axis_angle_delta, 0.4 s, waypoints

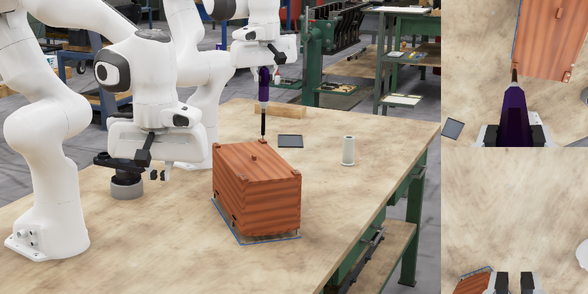R 440 -460 299, 0 0 -100, -96 -29 0, 11. L 377 178 371, 2 -1 -100, -60 -80 0, 28. Camera 1131 -1455 757, -46 83 -32, 88 48 -1

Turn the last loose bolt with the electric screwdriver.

left position: 0.4 -0.4 0.3; gripper: 1.8
